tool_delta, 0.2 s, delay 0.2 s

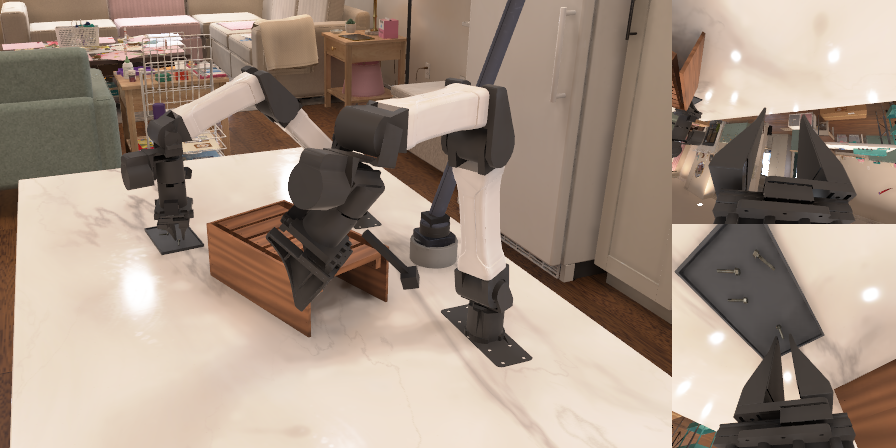R -347 656 1467, 1 100 0, 99 -1 12, 14. L -38 486 882, -56 80 19, -32 -1 -95, 45. Camera 1443, 0 40 92, 100 0 0

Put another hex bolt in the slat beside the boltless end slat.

R504497490495490569500 L500500500
